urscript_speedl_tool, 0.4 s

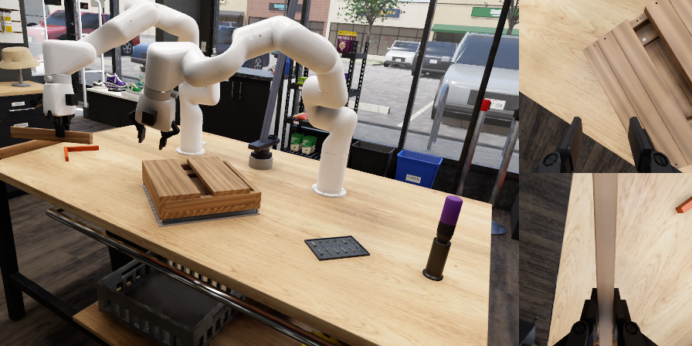R -628 355 1240, 4 99 -10, 22 9 97, 15. L -285 310 1072, -19 93 33, 97 23 -8, 54. Camera 522, 3 34 94, 100 -9 0

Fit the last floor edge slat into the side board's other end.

speedl(in_tool([-0.178, 0.060, -0.067, 0.15, -0.13, -0.41]), a=5) # right
rq_move(255) # right
speedl(in_tool([0.095, -0.087, -0.008, 0.49, 0.45, 0.84]), a=5) # left
rq_move(91) # left
